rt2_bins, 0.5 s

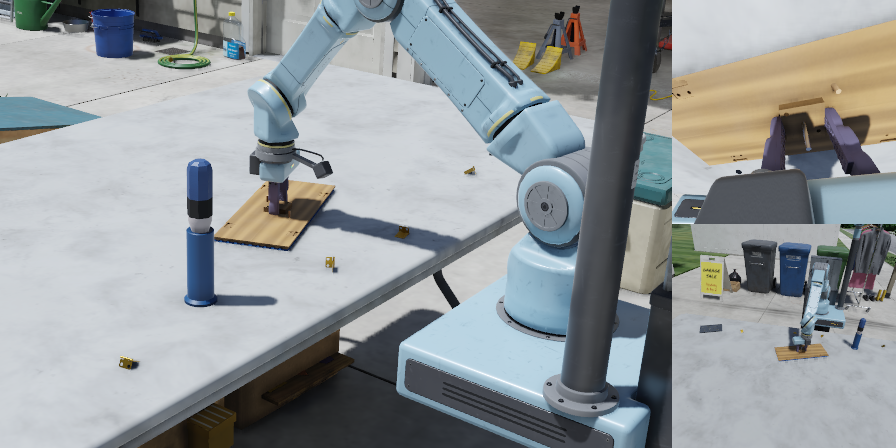R 634 -80 21, 0 0 -100, 38 -93 0, 39. Base. Camera -466 1252 680, 55 -75 -37, -80 -60 4

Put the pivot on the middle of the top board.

0 126 129 127 128 128 128 151 128 128 128
